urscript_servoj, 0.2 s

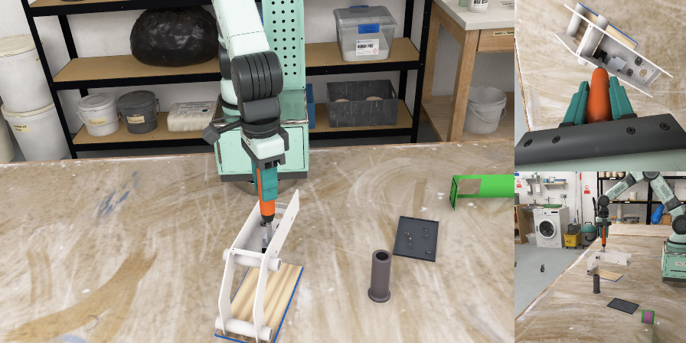R joints 8 30 20 98 -12 54 -96, 486 32 1055, 0 0 -100, -92 -39 0, 29. Camera 1247 88 1579, -84 -8 -54, -4 100 -8
servoj([0.1324, 0.5241, 0.3536, 1.7127, -0.2162, 0.9451, -1.6692])
rq_move(176)

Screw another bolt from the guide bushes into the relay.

servoj([0.1690, 0.5329, 0.4018, 1.7200, -0.2443, 0.9389, -1.6447])
rq_move(255)
